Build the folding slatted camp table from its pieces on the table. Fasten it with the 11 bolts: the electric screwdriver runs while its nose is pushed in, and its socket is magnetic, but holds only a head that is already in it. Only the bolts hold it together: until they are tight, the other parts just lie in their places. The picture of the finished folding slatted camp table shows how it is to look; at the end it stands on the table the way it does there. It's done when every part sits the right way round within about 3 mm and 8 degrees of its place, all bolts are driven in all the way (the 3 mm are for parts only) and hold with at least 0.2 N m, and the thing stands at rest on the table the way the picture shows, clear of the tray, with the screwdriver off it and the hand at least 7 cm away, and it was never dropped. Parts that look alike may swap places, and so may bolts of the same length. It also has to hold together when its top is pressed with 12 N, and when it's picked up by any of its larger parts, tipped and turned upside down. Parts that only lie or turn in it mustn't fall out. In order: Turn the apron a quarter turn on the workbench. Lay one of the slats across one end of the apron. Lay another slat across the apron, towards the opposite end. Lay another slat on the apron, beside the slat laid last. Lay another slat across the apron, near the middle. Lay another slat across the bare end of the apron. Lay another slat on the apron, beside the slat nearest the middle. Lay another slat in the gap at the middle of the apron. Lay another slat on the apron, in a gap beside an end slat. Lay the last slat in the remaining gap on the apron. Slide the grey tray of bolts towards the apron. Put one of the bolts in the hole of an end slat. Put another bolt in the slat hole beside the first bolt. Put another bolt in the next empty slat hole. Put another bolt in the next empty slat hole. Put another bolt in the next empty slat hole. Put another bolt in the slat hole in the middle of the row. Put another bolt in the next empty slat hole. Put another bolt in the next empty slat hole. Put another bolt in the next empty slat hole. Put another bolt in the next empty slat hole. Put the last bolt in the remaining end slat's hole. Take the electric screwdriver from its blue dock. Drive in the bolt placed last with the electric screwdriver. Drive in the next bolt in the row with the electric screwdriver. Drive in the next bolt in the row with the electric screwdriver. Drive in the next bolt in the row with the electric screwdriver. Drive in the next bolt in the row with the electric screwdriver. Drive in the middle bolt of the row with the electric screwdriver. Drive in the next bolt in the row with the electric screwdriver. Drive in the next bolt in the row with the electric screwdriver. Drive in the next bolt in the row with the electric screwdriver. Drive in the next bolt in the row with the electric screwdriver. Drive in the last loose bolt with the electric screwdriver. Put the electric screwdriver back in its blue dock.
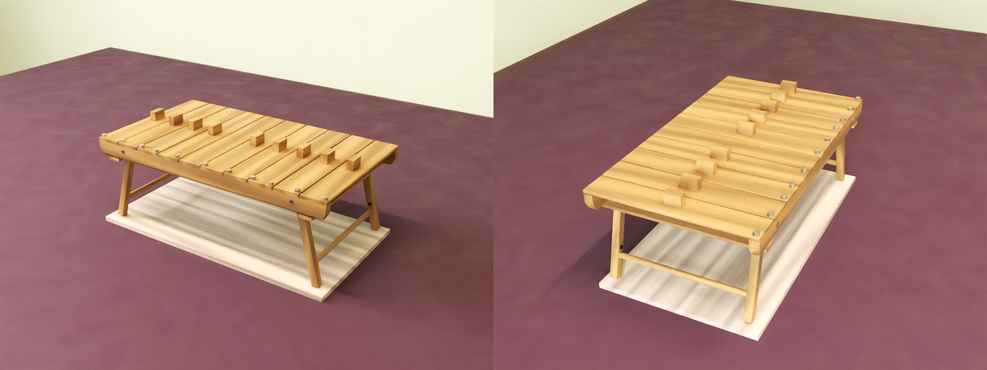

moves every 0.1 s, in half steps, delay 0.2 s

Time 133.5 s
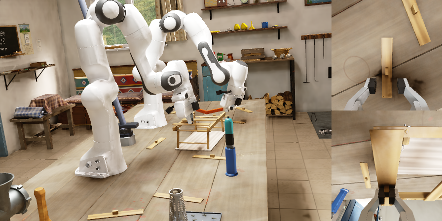C513 R520613676516599493538500592007e440483644 L582630787474594522565500576036e514496789

hold
hold
hold
hold
L500502500
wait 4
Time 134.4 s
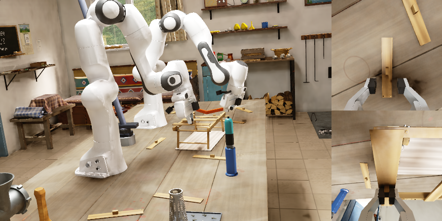C513 R520613676516599493538500592007e440483644 L582630787474594522565500576036e514496789

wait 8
R498504500500502500500
R498510502
R498510502
R500508500
R502506500
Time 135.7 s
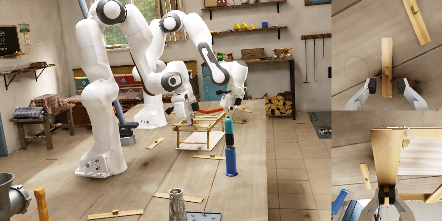C513 R520615676516599493539500592007e441483644 L582630787474594522565500576036e514496789

R500508500
R500506500
R500506500
hold
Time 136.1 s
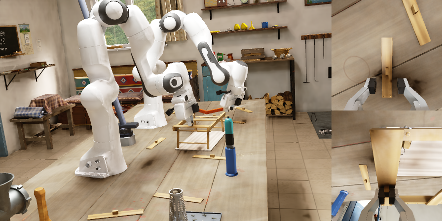C513 R520616676516599493539500592007e443483644 L582630787474594522565500576036e514496789

hold
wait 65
L500502500500500500484
L502514500
R500500500500500500515 L502530498e516518480
